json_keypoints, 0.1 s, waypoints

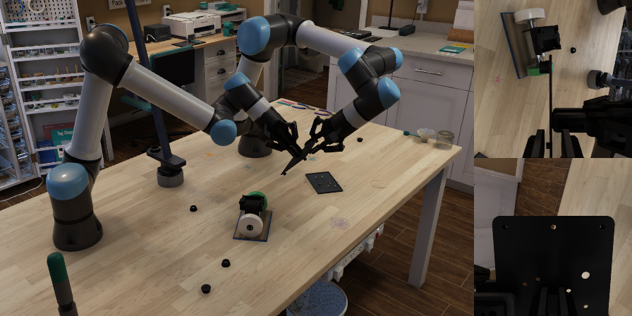R 475 138 237, 67 24 -70, -66 -24 -71, 7. L 530 160 260, -67 -24 -70, -66 -24 71, 16. Camera 1244 -912 855, -62 64 -45, 72 69 -2
{"right": {"points": [394.6, 108.8, 321.5, 483.7, 141.0, 246.6, 465.6, 134.5, 227.2]}, "left": {"points": [610.7, 189.1, 344.6, 518.5, 155.9, 273.1, 542.2, 164.5, 247.5]}}

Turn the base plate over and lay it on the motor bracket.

{"right": {"points": [388.0, 102.2, 317.2, 474.1, 133.3, 239.0, 460.7, 128.4, 224.9]}, "left": {"points": [620.6, 192.8, 355.2, 529.1, 159.1, 283.0, 553.0, 167.8, 257.6]}}
